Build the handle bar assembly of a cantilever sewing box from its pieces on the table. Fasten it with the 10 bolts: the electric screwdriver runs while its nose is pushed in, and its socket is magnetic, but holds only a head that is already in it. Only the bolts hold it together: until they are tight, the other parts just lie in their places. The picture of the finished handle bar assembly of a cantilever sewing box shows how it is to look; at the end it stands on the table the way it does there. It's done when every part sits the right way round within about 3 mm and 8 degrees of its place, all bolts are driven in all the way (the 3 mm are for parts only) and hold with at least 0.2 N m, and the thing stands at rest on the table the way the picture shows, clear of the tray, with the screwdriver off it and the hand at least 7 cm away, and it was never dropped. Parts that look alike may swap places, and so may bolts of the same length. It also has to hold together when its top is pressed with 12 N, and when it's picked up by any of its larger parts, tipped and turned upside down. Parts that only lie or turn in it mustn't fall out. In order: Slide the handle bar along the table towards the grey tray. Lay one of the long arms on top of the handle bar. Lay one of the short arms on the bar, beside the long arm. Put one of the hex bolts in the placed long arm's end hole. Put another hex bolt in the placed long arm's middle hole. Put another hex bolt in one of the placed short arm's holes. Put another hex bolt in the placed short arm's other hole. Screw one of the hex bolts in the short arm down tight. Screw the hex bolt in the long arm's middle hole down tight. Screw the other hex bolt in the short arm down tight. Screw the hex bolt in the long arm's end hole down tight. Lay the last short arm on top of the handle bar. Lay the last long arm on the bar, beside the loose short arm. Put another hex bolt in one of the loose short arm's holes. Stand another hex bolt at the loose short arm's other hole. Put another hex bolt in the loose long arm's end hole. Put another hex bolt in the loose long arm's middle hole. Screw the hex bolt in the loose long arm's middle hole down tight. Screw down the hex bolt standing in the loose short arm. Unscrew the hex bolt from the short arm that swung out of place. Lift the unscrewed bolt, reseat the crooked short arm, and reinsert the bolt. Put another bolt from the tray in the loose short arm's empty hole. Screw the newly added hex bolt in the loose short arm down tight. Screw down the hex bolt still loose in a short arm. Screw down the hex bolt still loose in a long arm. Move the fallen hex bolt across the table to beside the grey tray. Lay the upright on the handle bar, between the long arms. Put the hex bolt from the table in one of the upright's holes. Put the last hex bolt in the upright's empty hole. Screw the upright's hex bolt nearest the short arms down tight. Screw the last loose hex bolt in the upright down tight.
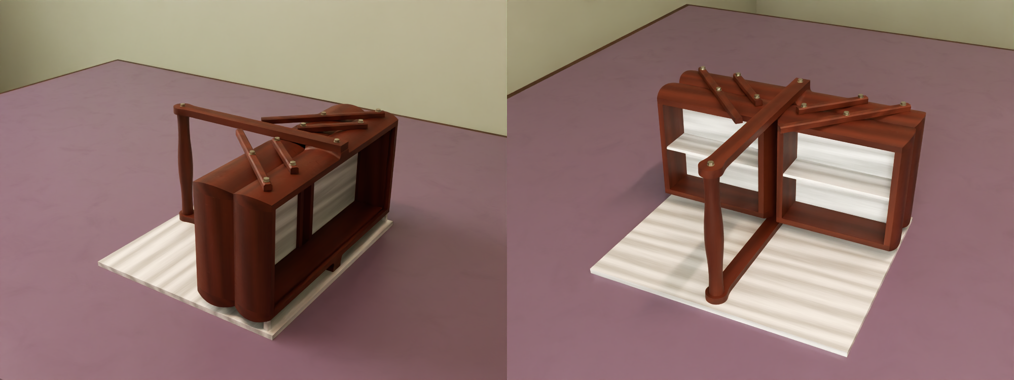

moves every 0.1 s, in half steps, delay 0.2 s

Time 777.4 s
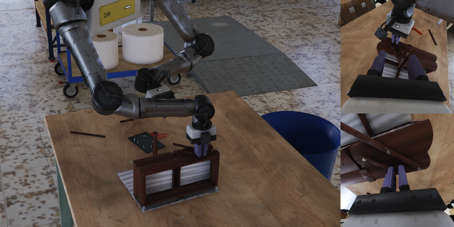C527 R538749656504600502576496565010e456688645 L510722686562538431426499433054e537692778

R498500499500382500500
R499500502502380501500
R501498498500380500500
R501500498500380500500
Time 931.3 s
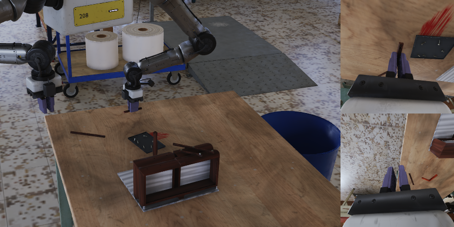C527 R414689619504600502580496559012e331639629 L469761765498600502554503416007e543688788

L524448412500484500500e520488456
L524452415500486500500
L526456413500486500500
L526460413500486500500
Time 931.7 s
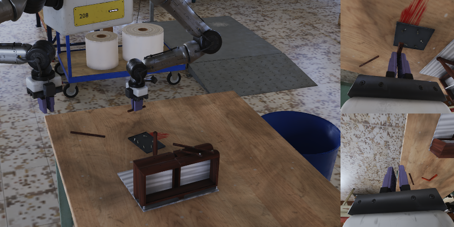C527 R414689619504600502580496559012e331638629 L474751749497600502562503422007e548685779

L526466411500484500500
L527470409498484499500
L525472408498484499500e509490441
L525474408500486500500
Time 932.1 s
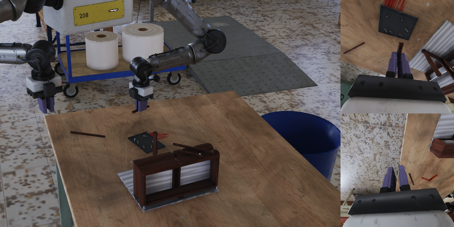C527 R414689619504600502580496559012e331638629 L480742727497600501572503431007e550683769

L527480406500486500500
L528484408500484500500
L528490408500484500500
L528494408500484500500
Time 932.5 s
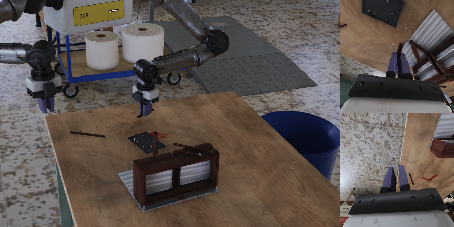C527 R414689619504600502580496559012e331639629 L485738709497600501578503438007e551681757

L528498408498484499500
L528502408498484499500
L528506405499484502500
L527508403499484502500e482494442
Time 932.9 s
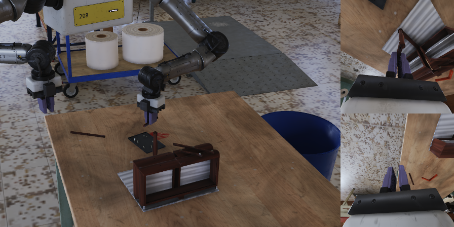C527 R414689619504600502580496559012e331639629 L492737686498600501586503449007e548680746

L528508402498482499500
L528508405498482499500
L526508411498484499500
L523508419498486499500
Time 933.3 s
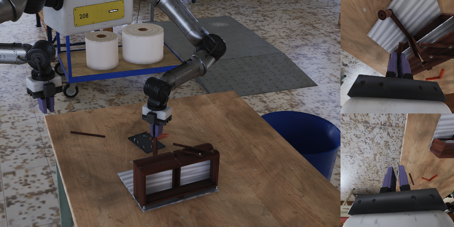C527 R414689619504600502580496559012e331639629 L497738667497600501591503460007e543679733

L518504431500490500500
L515502444500492500500
L512502462498494499500
L507502480498496499500
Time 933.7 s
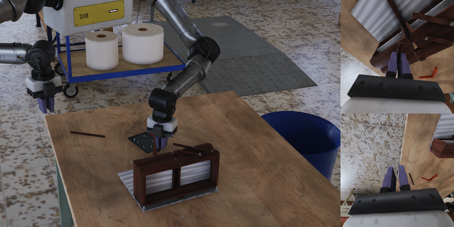C527 R414689619504600502580496559012e331639629 L502740651497600501595503468007e537678723

L502500491
hold
hold
hold
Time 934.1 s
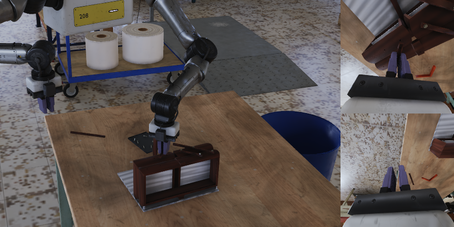C527 R414689619504600502580496559012e331639629 L503740647497600500596503471007e536678721

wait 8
L500502500
L501512498
L501524496
L501532496
L500532497
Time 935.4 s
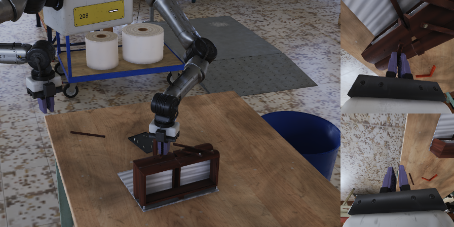C527 R414689619504600502580496559012e331639629 L504742646497600500596503471007e534678721

L500524500
L500514500
L500508500
L500506500
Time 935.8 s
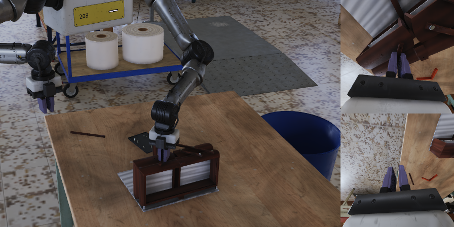C527 R414689619504600502580496559012e331639629 L504747646497600500596503471007e532680720

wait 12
L500504500500500500515
L500504500500500500513
hold
hold
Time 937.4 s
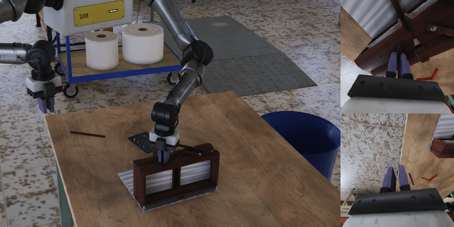C527 R414689619504600502580496559012e331639629 L503748646497600500596503471014e532680720

hold
hold
hold
hold
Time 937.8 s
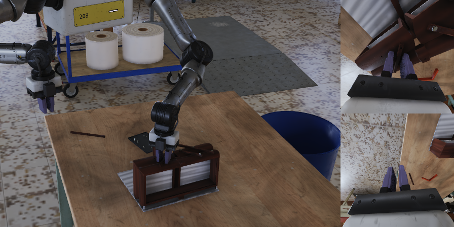C527 R414689619504600502580496559012e331639629 L503748646497600500596503471020e532680720

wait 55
L502502501
L503492500
L503478500
L500458503e520480502
L495450509500500500503
L481466528500500497500
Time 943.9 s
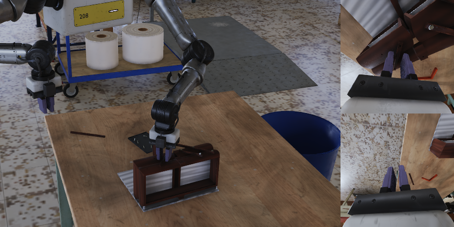C527 R414689619504600502580496559012e331639629 L503742646497600500596502471020e534678720

L462496549500500494500
L446516567500500494500
L438524576498500493500
L438528579498500493500
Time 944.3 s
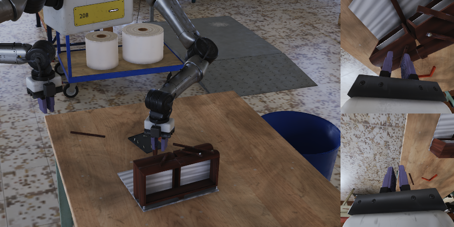C527 R414689619504600502580496559012e331638629 L496741656500600499596499471023e537680726

L440532577498502493500e491530532
L441534576498502493500
L440534575498502493500
L437532578498500493500
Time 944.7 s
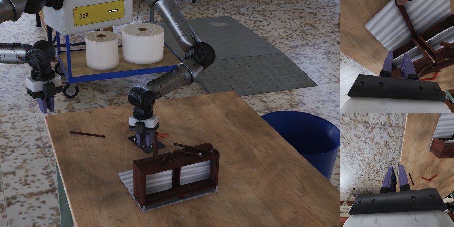C527 R414689619504600502580496559012e331639629 L483747673506600497595493470023e534687733

L434532578498500493500
L435532576498502496500e469530529
L435532576497502497500
L435530576496502499500
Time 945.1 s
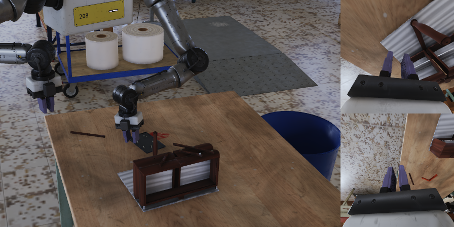C527 R414689619504600502580496559012e331638629 L469754689511599495594488469023e528695740

L435532576496502502500
L437530575495502506500e470528537
L437530575493502508500
L438530576493502508500
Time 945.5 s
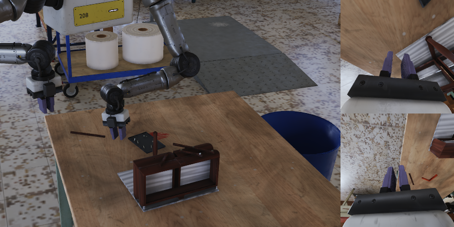C527 R414689619504600502580496559012e331639629 L454762708509599491594488468023e521701748

L437532578492502509500e470520546
L437532578492502512500
L438532573492502512500
L435532576492502512500e466518545
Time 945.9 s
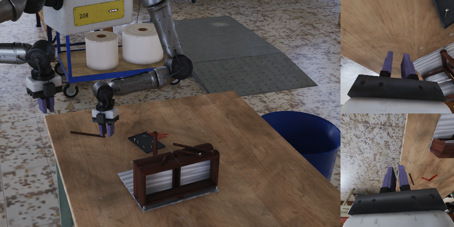C527 R414689619504600502580496559012e331638629 L440769725502599485594493468023e514706759

L433530577492502512500
L437526572492502512500
L442524569494504510500e466510539
L451520558495504509500
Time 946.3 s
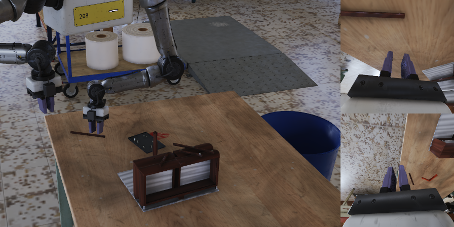C527 R414689619504600502580496559012e331639629 L428774739494598480594499467023e506710769

L459516547496502507500
L470510535496500505500
L481506521497500503500
L492502509
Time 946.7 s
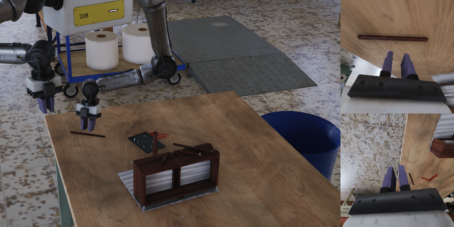C527 R414689619504600502580496559012e331639629 L418778751489596476594502465023e500711775

L497500503
L499500502
hold
hold
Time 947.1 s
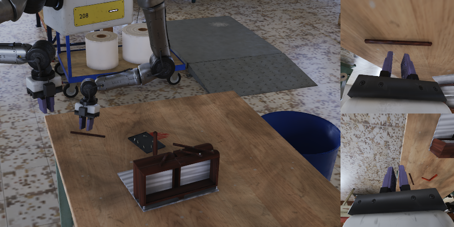C527 R414689619504600502580496559012e331639629 L418778751488596476594503465023e499711776

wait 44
L500500500500500500503
L499500502500504500500
L500502503501512498500e502500483
L499502504502526494500
L497504503504540490496
